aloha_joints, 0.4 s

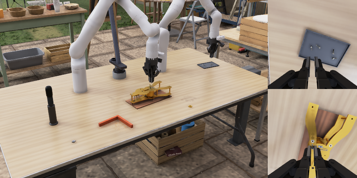R joints 63 35 24 97 -17 52 -103, 380 22 124, 0 0 -100, 95 33 0, 6. L joints -90 36 -22 106 19 42 46, 174 750 84, 0 0 -100, 20 -98 0, 10. Camera 1775 -952 876, -77 47 -44, 52 85 -1
[-1.571, 0.633, -0.381, 1.845, 0.337, 0.726, 0.803, 0.12, 1.102, 0.615, 0.419, 1.686, -0.304, 0.907, -1.800, 0.07]

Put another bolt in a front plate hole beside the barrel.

[-1.571, 0.633, -0.382, 1.845, 0.337, 0.726, 0.803, 0.12, 1.096, 0.634, 0.411, 1.697, -0.314, 0.879, -1.792, 0.00]
